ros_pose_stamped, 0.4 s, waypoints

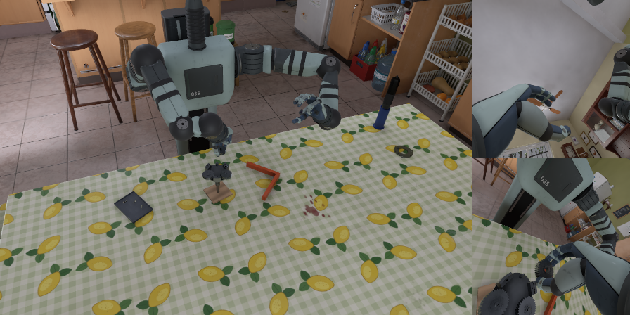R 430 -34 172, -4 2 -100, -78 63 4, 31, tips 13 18 104, 20 63 105, 6 62 104, -8 36 47. L 495 187 309, 35 -94 1, 0 -1 -100, 50, tips 13 -8 104, 20 -71 105, 5 -71 105, -8 -34 55. Base. Camera 1208 -268 882, -69 26 -68, 34 94 1
right_pose: {position: {x: 0.4295, y: -0.0343, z: 0.1719}, orientation: {x: 0.431, y: -0.902, z: -0.015, w: 0.013}}
right_gripper: {position: 0.0315}
right_thumb: {thumb_x: 0.0134, thumb_y: 0.0185, thumb_z: 0.1042}
right_index: {index_x: 0.0203, index_y: 0.0628, index_z: 0.1051}
right_middle: {middle_x: 0.0055, middle_y: 0.0624, middle_z: 0.1043}
right_ring: {ring_x: -0.0083, ring_y: 0.0364, ring_z: 0.0471}
left_pose: {position: {x: 0.4949, y: 0.1871, z: 0.3088}, orientation: {x: -0.126, y: 0.693, z: -0.699, w: 0.123}}
left_gripper: {position: 0.0501}
left_thumb: {thumb_x: 0.0127, thumb_y: -0.0082, thumb_z: 0.1043}
left_index: {index_x: 0.0204, index_y: -0.0712, index_z: 0.1053}
left_middle: {middle_x: 0.0054, middle_y: -0.0705, middle_z: 0.1053}
left_ring: {ring_x: -0.0082, ring_y: -0.0336, ring_z: 0.0551}
base: {forward: 0.0000, left: 0.0000, turn_left: 0.000}

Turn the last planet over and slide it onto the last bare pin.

right_pose: {position: {x: 0.4281, y: -0.0458, z: 0.1472}, orientation: {x: 0.482, y: -0.876, z: 0.001, w: -0.002}}
right_gripper: {position: 0.0167}
right_thumb: {thumb_x: 0.0137, thumb_y: 0.0336, thumb_z: 0.1006}
right_index: {index_x: 0.0187, index_y: 0.0556, index_z: 0.1034}
right_middle: {middle_x: 0.0054, middle_y: 0.0546, middle_z: 0.1019}
right_ring: {ring_x: -0.0082, ring_y: 0.0361, ring_z: 0.0470}
left_pose: {position: {x: 0.4950, y: 0.1870, z: 0.3087}, orientation: {x: -0.127, y: 0.694, z: -0.699, w: 0.123}}
left_gripper: {position: 0.0502}
left_thumb: {thumb_x: 0.0127, thumb_y: -0.0083, thumb_z: 0.1044}
left_index: {index_x: 0.0204, index_y: -0.0719, index_z: 0.1053}
left_middle: {middle_x: 0.0054, middle_y: -0.0707, middle_z: 0.1053}
left_ring: {ring_x: -0.0082, ring_y: -0.0337, ring_z: 0.0547}
base: {forward: 0.0000, left: -0.0002, turn_left: 0.000}
